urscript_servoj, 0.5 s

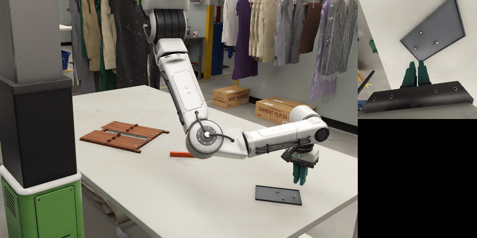R joints 108 37 -76 91 -137 92 140, 644 -337 60, 17 4 -98, -22 97 0, 10. Torso joints 501. Base. Camera -409 -952 644, 61 72 -32, 77 -64 3
servoj([1.8767, 0.6420, -1.3271, 1.5941, -2.3964, 1.6021, 2.4410])
rq_move(228)
set_torso([0.501])
set_base([0.000, 0.000, 0.0000])

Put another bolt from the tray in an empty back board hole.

servoj([1.9584, 0.5988, -1.3430, 1.6071, -2.3716, 1.5449, 2.3716])
